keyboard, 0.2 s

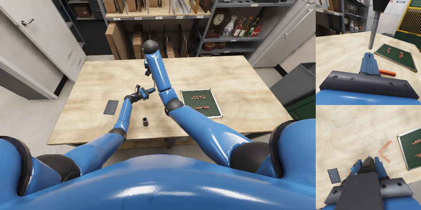R -27 510 581, 4 94 34, 99 0 -11, 37. L -35 690 569, 83 11 55, 55 0 -83, 2. Base. Camera 829, 0 86 52, 100 0 0

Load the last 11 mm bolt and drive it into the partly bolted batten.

R> a1 f5 s1 x10 L> x1
